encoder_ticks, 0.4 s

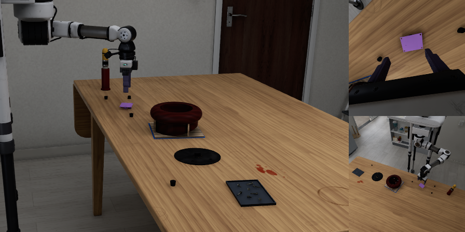R joints -87 84 94 121 96 89 166, 614 182 857, 0 0 -100, 34 94 0, 83. Torso joints 645. Base. Camera 143 -1780 1347, 32 90 -29, 95 -32 3
1060,3009,3117,3420,3145,3062,3932,83,645,0,0,2048

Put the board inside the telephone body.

1059,2988,3168,3377,3190,3027,3980,83,645,0,0,2048
